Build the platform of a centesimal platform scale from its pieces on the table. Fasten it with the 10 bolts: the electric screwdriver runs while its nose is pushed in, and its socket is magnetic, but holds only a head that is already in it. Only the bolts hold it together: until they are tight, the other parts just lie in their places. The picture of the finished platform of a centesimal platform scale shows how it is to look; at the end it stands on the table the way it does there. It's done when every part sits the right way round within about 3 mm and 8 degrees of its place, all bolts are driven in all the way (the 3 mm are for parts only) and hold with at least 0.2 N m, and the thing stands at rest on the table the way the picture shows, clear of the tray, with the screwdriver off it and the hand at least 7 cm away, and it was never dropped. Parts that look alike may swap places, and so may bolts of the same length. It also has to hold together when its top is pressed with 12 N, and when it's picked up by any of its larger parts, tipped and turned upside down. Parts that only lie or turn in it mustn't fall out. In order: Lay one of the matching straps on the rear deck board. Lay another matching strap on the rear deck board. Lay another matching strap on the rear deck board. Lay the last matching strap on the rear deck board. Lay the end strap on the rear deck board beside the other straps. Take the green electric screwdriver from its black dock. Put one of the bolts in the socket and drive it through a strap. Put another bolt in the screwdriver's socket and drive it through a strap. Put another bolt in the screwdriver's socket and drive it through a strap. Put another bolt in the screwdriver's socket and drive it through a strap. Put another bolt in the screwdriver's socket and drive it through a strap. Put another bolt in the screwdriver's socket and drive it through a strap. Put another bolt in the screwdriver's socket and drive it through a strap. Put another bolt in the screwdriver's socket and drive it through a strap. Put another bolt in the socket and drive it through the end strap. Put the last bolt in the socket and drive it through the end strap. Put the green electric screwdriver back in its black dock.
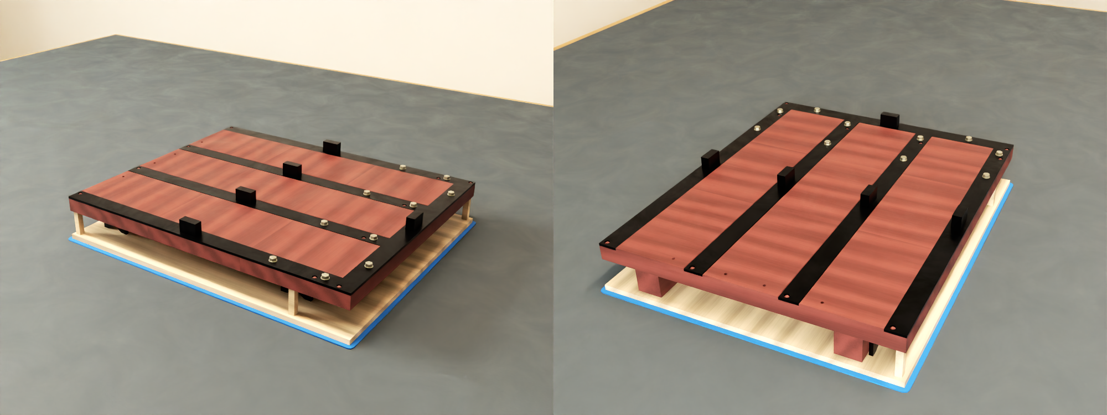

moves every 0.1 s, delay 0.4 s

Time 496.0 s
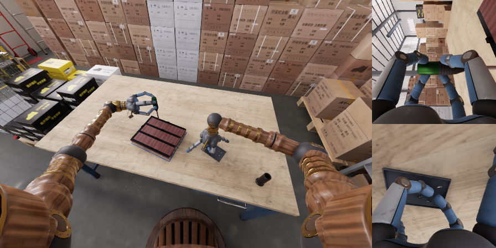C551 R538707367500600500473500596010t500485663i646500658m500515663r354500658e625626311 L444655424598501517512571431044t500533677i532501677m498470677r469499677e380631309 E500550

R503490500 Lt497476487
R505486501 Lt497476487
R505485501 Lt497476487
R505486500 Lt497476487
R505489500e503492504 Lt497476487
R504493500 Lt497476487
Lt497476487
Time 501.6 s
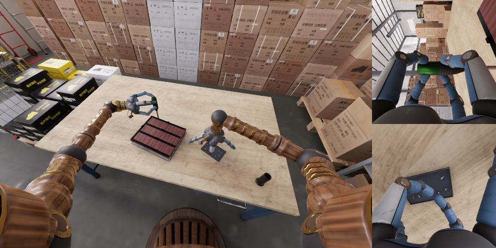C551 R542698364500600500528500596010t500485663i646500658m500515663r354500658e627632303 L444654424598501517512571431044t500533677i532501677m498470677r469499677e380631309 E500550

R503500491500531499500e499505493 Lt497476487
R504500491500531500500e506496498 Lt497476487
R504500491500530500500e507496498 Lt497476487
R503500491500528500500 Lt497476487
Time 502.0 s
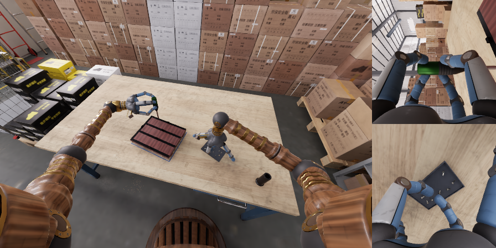C551 R543698361500600500565500576010t500485663i646500658m500515663r354500658e625640297 L444654424598501517512571431044t500533677i532501677m498470677r469499677e380631309 E500550

R503499492500524500500e495511490 Lt497476487
R502499493500519500500 Lt497476487
R502499495500513499500 Lt497476487
R501500497500508499500 Lt497476487
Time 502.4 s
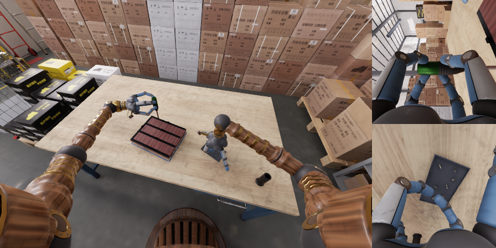C551 R545699357500600500595500532010t500485663i646500658m500515663r354500658e626642292 L445655424598501517512571431044t500533677i532501677m498470677r469499677e380631309 E500550

Lt497476487
R501500499500501500500 Lt497476487
R501499499 Lt497476487
Lt497476487
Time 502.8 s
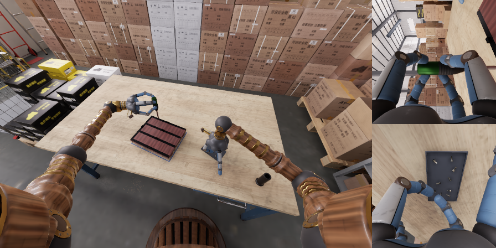C551 R546699355501600500600499506010t500485663i646500658m500515663r354500658e624646288 L444654424598501517512571431044t500533677i532501677m498470677r469499677e380631309 E500550

Lt497476487
Lt497476487
Lt497476487
Lt497476487
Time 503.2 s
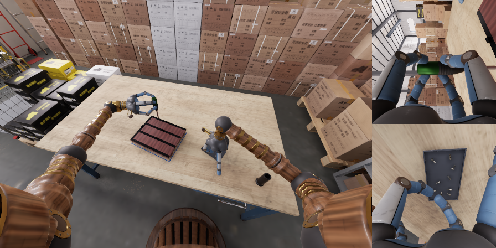C551 R546699354501600500600499504010t500485663i646500658m500515663r354500658e624646288 L444654424598501517512571431044t500533677i532501677m498470677r469499677e380631309 E500550

Lt497476487
Lt497476487
Lt497476487
Lt497476487
Lt497476487
Lt497476487
Lt497476487
Lt497476487
Lt497476487
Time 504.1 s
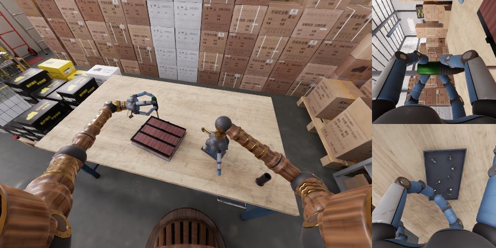C551 R546699354501600500600499504010t500485663i646500658m500515663r354500658e624646288 L444654424598501517512571431044t500533677i532501677m498470677r469499677e380631309 E500550

Lt497476487
Lt497476487
Lt497476487
Lt497476487
Lt497476487
Lt497476487
Lt497476487
Lt497476487
Lt497476487
Lt497476487
Lt497476487
Lt497476487
Lt497476487
Lt497476487
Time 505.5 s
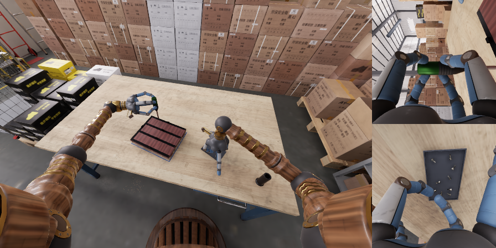C551 R546699354501600500600499504010t500485663i646500658m500515663r354500658e624646288 L444654424598501517512571431044t500533677i532501677m498470677r469499677e380631309 E500550

Lt497476487
Lt497476487
Lt497476487
Lt497476487
Lt497476487
Lt497476487
Lt497476487
Lt497476487
Lt497476487
Lt497476487
Lt497476487
Lt497476487
Lt497476487
Lt497476487
Lt497476487
R500500499 Lt497476487
R500506502 Lt497476487
R500514505500499500500 Lt497476487
R500517505 Lt497476487
R501517505501499500500e499500501 Lt497476487
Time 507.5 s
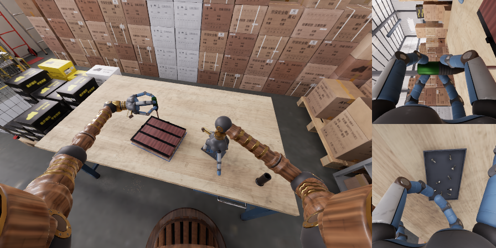C551 R546699354501600500600499504010t500485663i646500658m500515663r354500658e624646288 L444654424598501517512571431044t500533677i532501677m498470677r469499677e380631309 E500550

R501513503 Lt497476487
R501509501 Lt497476487
R500507499 Lt497476487
R501506499 Lt497476487
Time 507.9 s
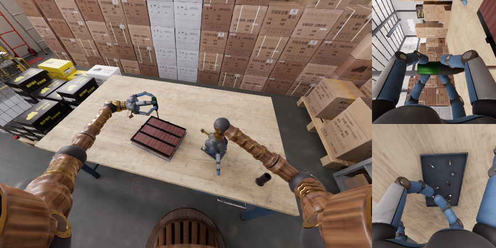C551 R545706357501600500600499505010t500485663i646500658m500515663r354500658e623647288 L445655424598501517512571431044t500533677i532501677m498470677r469499677e380631309 E500550

Lt497476487
R501503499t500501501m500499501 Lt497476487
Rt500504501m500496501 Lt497476487
Lt497476487
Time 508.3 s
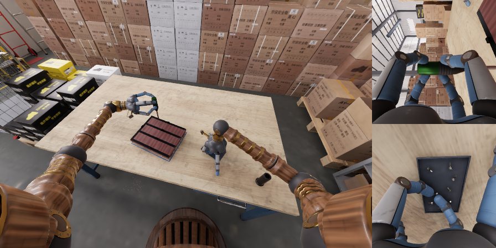C551 R545709358501600500600499505009t500486662i646500658m500514662r354500658e622648288 L444655424598501517512571431044t500533677i532501677m498470677r469499677e380631309 E500550

Rt500503501m500497501 Lt497476487
Rt500503502m500497502 Lt497476487
Rt500503502m500497502 Lt497476487
Rt500499501m500500501 Lt497476487
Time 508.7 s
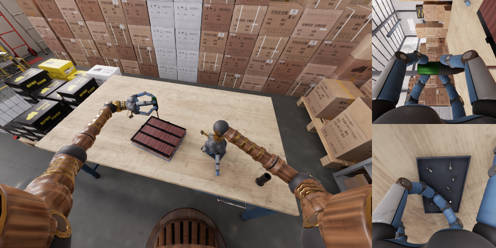C551 R546709358501600501600499505000t500490661i646500658m500510661r354500658e622648288 L445655424598500517512571431044t500533677i532501677m498470677r469499677e380631309 E500550

Rt500499499i495500504m500499498r504500503 Lt497476487
Ri493500506r505500504 Lt497476487
R500500499i493500506r507500505 Lt497476487
R500497498i494500505m500500501r507500505 Lt497476487
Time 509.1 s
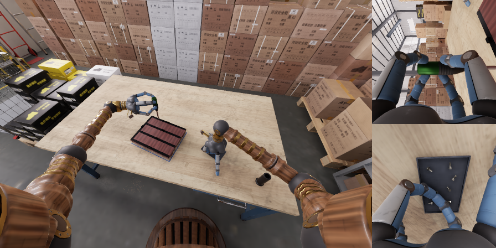C551 R546709358501600501600499505000t500493662i646500658m500508663r354500658e623648288 L445655424598500517512571431044t500533677i532501677m498470677r469499677e380631309 E500550

R500494498t500500501i495500504 Lt497476487
R501492499r504500503 Lt497476487
R501491499 Lt497476487
R501491498m500499499 Lt497476487
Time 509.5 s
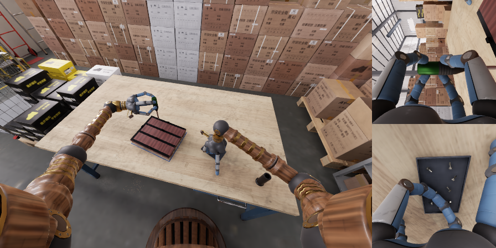C551 R545709358501600500600499505000t500492661i639500663m500508661r361500663e622648287 L444655424598501517512571431044t500533677i532501677m498470677r469499677e380631309 E500550

R501494499r501500501 Lt497476487
R501497499 Lt497476487
Lt497476487
Lt497476487
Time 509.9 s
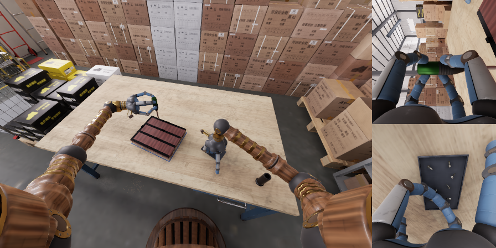C551 R546706357501600500600499505000t500492662i635500667m500508662r365500666e623648288 L444654424598501517512571431044t500533677i532501677m498470677r469499677e380631309 E500550

Lt497476487
Lt497476487
Lt497476487
Lt497476487
Lt497476487
Lt497476487
Lt497476487
Lt497476487
Lt497476487
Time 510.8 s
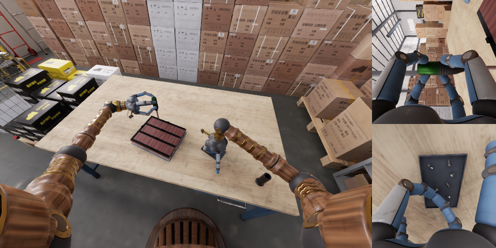C551 R546705357501600500600499505000t500492662i635500667m500508661r366500667e623648288 L444655424598501517512571431044t500533677i532501677m498470677r469499677e380631309 E500550

Lt497476487
Lt497476487
Lt497476487
Lt497476487
R500498499t500502499m500497498r499500500 Lt497476487
R500495497t500507495i499500500m500489492r501500501 Lt497476487
R501491494t500509493i499500501m500487489r503500502e503496503 Lt497476487
R501489493t500504496i503500498m500493494r499500499 Lt497476487
R501489494t500498500i508500494m500501499r491500493 Lt497476487
R500491495t500492502i510500491m500508502r487500490 Lt497476487
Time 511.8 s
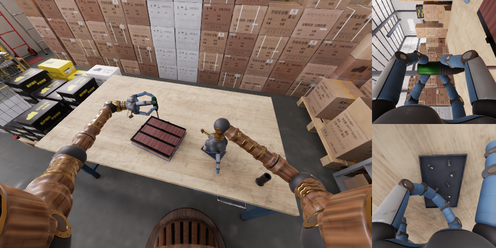C551 R545704357501600500600499505000t500493661i634500667m500506660r365500667e623647288 L444655424598501517512571431044t500533677i532501677m498470677r469499677e380631309 E500550

R500493496t500492502i509500492m500509503 Lt497476487
Lt497476487
Rt500498501 Lt497476487
Lt497476487
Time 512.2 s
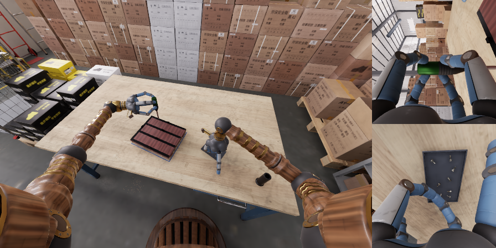C551 R546700355501600501600499505000t500491661i641500662m500508660r359500662e624646288 L444654424598501517512571431044t500533677i532501677m498470677r469499677e380631309 E500550

Lt497476487
Lt497476487
Lt497476487
Lt497476487
Lt497476487
Lt497476487
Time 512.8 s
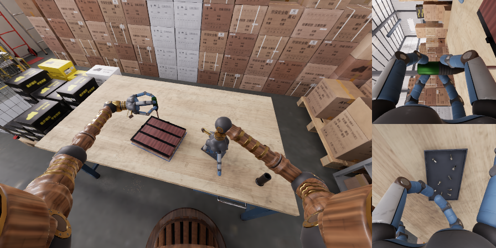C551 R546699354501600500600499505010t500485663i646500657m500515663r354500658e624646288 L444654424598501517512571431044t500533677i532501677m498470677r469499677e380631309 E500550

Lt497476487
Lt497477487
Lt497477487
Lt497477487
Lt497477488
Lt497477488
Lt497477488
Lt497477488
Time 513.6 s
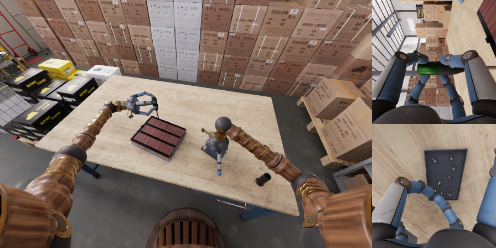C551 R546699354501600500600499505010t500485663i646500657m500515663r354500658e624646288 L444654424598501517512571431044t500533677i532501677m498470677r469499677e380631309 E500550

Lt497477488
Lt497477488
Lt497477488
Lt497477488
Lt497477488
Lt497477488
Lt497477488
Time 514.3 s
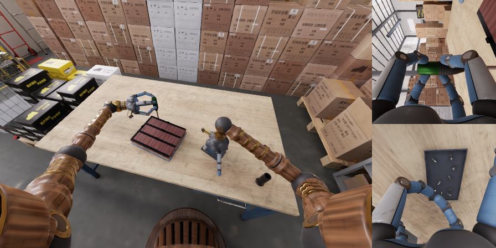C551 R546699354501600500600499505010t500485663i646500657m500515663r354500658e624646288 L444654424598501517512571431044t500533677i532501677m498470677r469499677e380631309 E500550

Lt497477488
Lt497477488
Lt497477488
Lt497477488
Lt497477488
Lt497477488
Lt497477488
Lt497477488
Lt497477488
Lt497477488
Lt497477488
Lt497477488
Lt497477488
Lt497477488
Lt497477488
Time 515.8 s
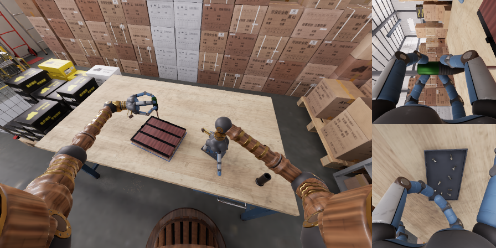C551 R546699354501600500600499505010t500485663i646500657m500515663r354500658e624646288 L444654424598501517512571431044t500533677i532501677m498470677r469499677e380631309 E500550

Lt497477488
Lt497477488
Lt497477488
Lt497477488
Lt497477488
Lt497477488
Lt497477488
Lt497477488
R502505502500496500500 Lt497477488
R503513505500492501500 Lt497477488
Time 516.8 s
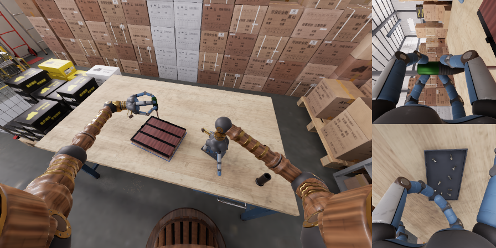C551 R546699354501600500600499505010t500485663i646500657m500515663r354500658e624646288 L444654424598501517512571431044t500533677i532501677m498470677r469499677e380631309 E500550

R503516506500491501500 Lt497477488
R503516505500492500500 Lt497477488
R502513503500495500500e501497504 Lt497477488
R501509501 Lt497477488
R500506500 Lt497477488
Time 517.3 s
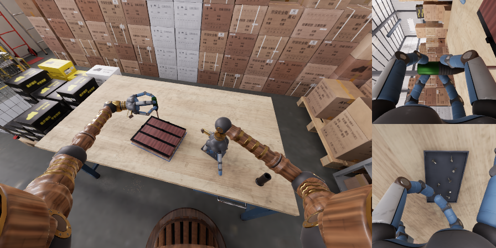C551 R546702355500600500599500512010t500485663i646500657m500515663r354500658e625646288 L445654424598501517512571431044t500533677i532501677m498470677r469499677e380631309 E500550

R500506499 Lt497477488
Lt497477488
Lt497477488
Rt500501501m500500501 Lt497477488
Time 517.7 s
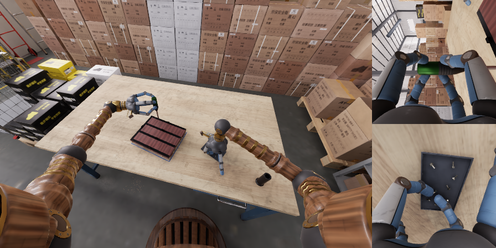C551 R547708357500600500598500519010t500485663i646500657m500515663r354500658e625645289 L444654424598501517512571431044t500533677i532501677m498470677r469499677e380631309 E500550

Rt500504501m500496501 Lt497477488
Lt497477488
Rt500504501m500496501 Lt497477488
Rt500504501m500496501 Lt497477488
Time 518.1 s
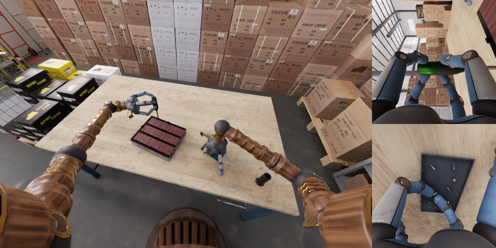C551 R547709358500600500598500519009t500486662i646500657m500514662r354500658e625645289 L445655424598500517512571431044t500533677i532501677m498470677r469499677e380631309 E500550

Rm500496501 Lt497477488
Rt500499500i499500501m500499500 Lt497477488
R501503499t500500499i495500504m500499498r503500502 Lt497477488
Ri494500505r504500504 Lt497477488
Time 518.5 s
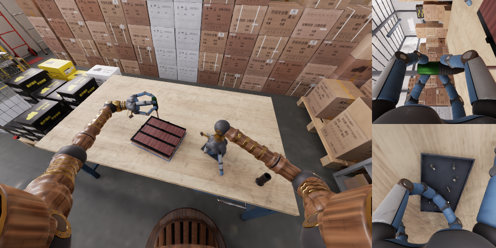C551 R547709358500600500598500519000t500492662i646500657m500509662r354500658e625645289 L445654424598501517512571431044t500533677i532501677m498470677r469499677e380631309 E500550

R500500499i494500505m500499500r504500504 Lt497477488
R500497499i495500504r507500505 Lt497477488
R501494499i495500504m500499500r503500503 Lt497477488
R501492499i495500504 Lt497477488
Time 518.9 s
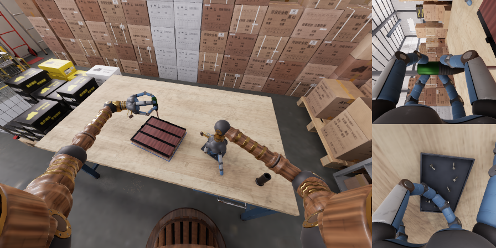C551 R547709358500600500598500519000t500492661i643500660m500508661r356500660e625645289 L444654424598501517512571431044t500533677i532501677m498470677r469499677e380631309 E500550

R501491499 Lt497477488
R500491499 Lt497477488
R500493499 Lt497477488
Lt497477488
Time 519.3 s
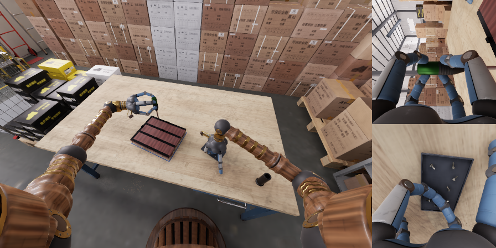C551 R547708357500600500598500519000t500492662i637500665m500508662r365500666e625645289 L444654424598501517512571431044t500533677i532501677m498470677r469499677e380631309 E500550

Lt497477488
Lt497477488
Lt497477488
Lt497477488
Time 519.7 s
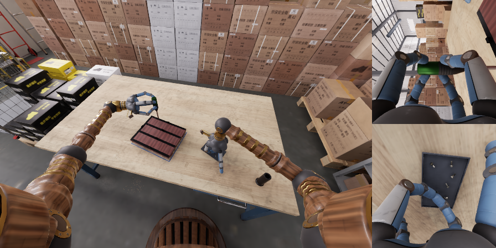C551 R547705357500600500598500519000t500492662i634500667m500508662r363500665e625645289 L444654424598501517512571431044t500533677i532501677m498470677r469499677e380631309 E500550

Lt497477488
Lt497477488
Lt497477488
Lt497477488
Lt497477488
Lt497477488
Lt497477488
Lt497477488
Lt497477488
Lt497477488
Lt497477488
Lt497477488
Lt497477488
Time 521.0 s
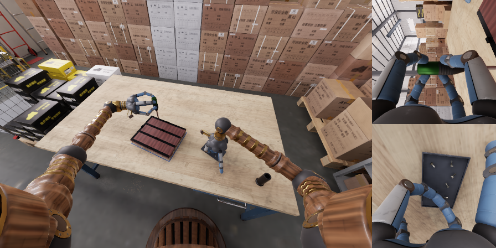C551 R547705357500600500598500519000t500492662i634500667m500508662r363500665e625645289 L444654424598501517512571431044t500533677i532501677m498470677r469499677e380631309 E500550

Lt497477488
Lt497477488
Lt497477488
Lt497477488
Lt497477488m519533478
Lt497477488
Lt497477488
Lt497477488
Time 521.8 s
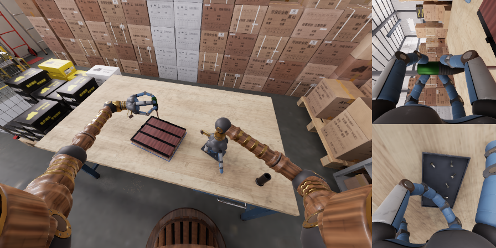C551 R547705357500600500598500519000t500492662i634500667m500508662r363500665e625645289 L444654424598501517512571431044t500533677i532501677m498470677r469499677e380631309 E500550

Lt497477488
Lt497477488
Lt497477488
Lt497477488
Lt497477488
Lt497477488
Lt497477488
Lt497477488
Lt497477488
Lt497477488
Lt497477488
Lt497477488
Lt497477488
Lt497477488
Lt497477488
Lt497477488
Lt497477488
Lt497477488
Lt497477488
Lt497477488
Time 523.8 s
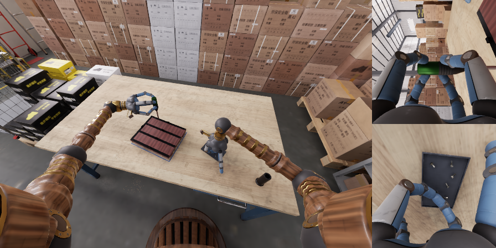C551 R547705357500600500598500519000t500492662i634500667m500508662r363500665e625645289 L444654424598501517512571431044t500533677i532501677m498470677r469499677e380631309 E500550

Lt497477488
Lt497477488
Lt497477488
Lt497477488
Lt497477488i468481480m519533479
Lt497477488
Lt497477488
Lt497477488
Lt497477488
Lt497477488
Lt497477488
L501499498t497477488
L501501498t497477488
L502502499t497477488
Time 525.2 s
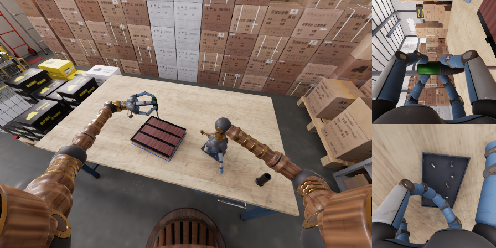C551 R547705357500600500598500519000t500492662i634500667m500508662r363500665e625645289 L444654424598501517512571431044t500533677i532501677m498470677r469499677e380631309 E500550

L502501500t497477488
Lt497477488
L499498497t497477488
L500498497t497477488
L502499498t497477488
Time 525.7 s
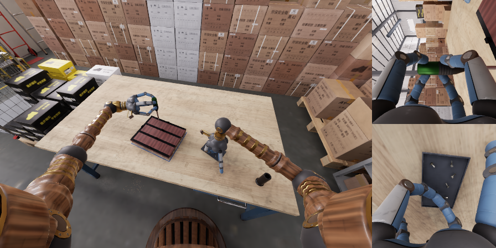C551 R547705357500600500598500519000t500492662i634500667m500508662r363500665e625645289 L445656424598500517512571431044t500533677i532501677m498470677r469499677e381631310 E500550

Lt497477488
L500499500t497477488
L500498499t497477488
L501498497t497477488
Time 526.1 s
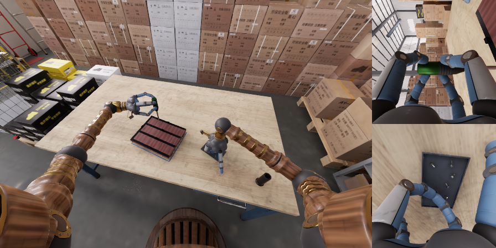C551 R547705357500600500598500519000t500492662i634500667m500508662r363500665e625645289 L445656424598501517512571431044t500533677i532501677m498470677r469499677e381632309 E500550

Lt497477488
L501498500t497477488
L501498500t497477488
L499498498t497477488
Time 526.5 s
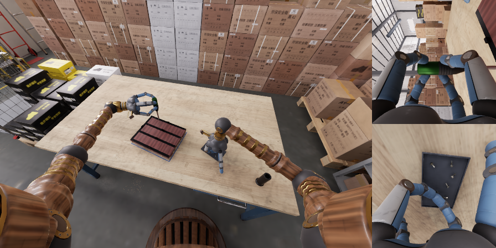C551 R547705357500600500598500519000t500492662i634500667m500508662r363500665e625645289 L445656424598501517512571431044t500533677i532501677m498470677r469499677e381632309 E500550

L500499496t497477488
L503498497t497477488
L503498499t497477488
L500498501t497477488
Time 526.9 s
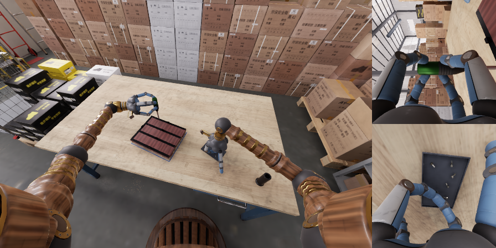C551 R547705357500600500598500519000t500492662i634500667m500508662r363500665e625645289 L445656424598501517512571431044t500533677i532501677m498470677r469499677e381632309 E500550

L499499499t497477488
L500499496t497477488
L501498497t497477488
L502498500t497477488
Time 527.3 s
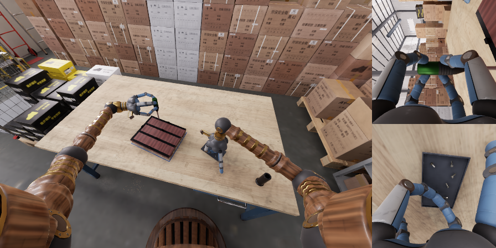C551 R547705357500600500598500519000t500492662i634500667m500508662r363500665e625645289 L445656424598501517512571431043t500533677i532501677m498470677r469499677e381632309 E500550

L502499501t497477488
L499499499t497477488
L498498497t497477488
L502498497500500500500t497477488
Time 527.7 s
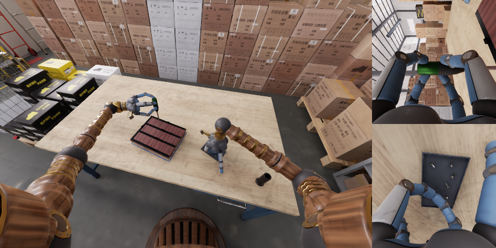C551 R547705357500600500598500519000t500492662i634500667m500508662r363500665e625645289 L445656424598500517512571431043t500533677i532501677m498470677r469499677e381632309 E500550

L504499498t497477488
L501500499t497477488
L499500499t497477488
Lt497477488
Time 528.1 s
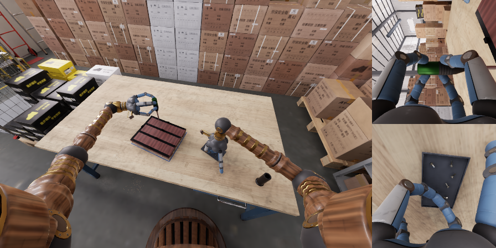C551 R547705357500600500598500519000t500492662i634500667m500508662r363500665e625645289 L445656424598501517512571431043t500533677i532501677m498470677r469499677e381632309 E500550

Lt497477488
Lt497477488
Lt497477488
Lt497477488
